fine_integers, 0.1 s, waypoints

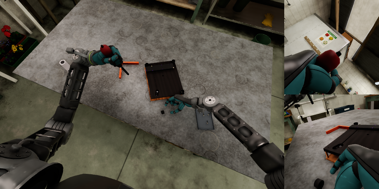R 444 -56 39, -58 40 -71, 56 83 0, 25, tips 15 19 124, 15 74 126, 6 43 74, -10 40 66. L 415 208 368, -52 -84 17, -83 46 -31, 0, tips 35 -62 103, 20 -36 70, 5 -35 69, -9 -32 64. Base. Camera 211 22 738, 33 14 -93, 40 -92 0
44405,-5594,3890,-6986,-22700,-2898,2450,1476,1922,12411,1513,7419,12565,602,4324,7386,-1004,3996,6592,41465,20756,36754,5058,-13992,10977,0,3513,-6231,10311,1966,-3615,6980,505,-3506,6926,-918,-3152,6378,0,0,0

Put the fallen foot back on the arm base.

44275,-5459,3840,-7388,-22597,-3065,2381,1493,1970,12413,1505,7423,12562,569,4357,7390,-1006,3996,6602,41478,20758,36811,5122,-14048,10933,0,3473,-6381,10271,2167,-4619,5582,475,-4309,5829,-923,-4247,5472,3,4,0
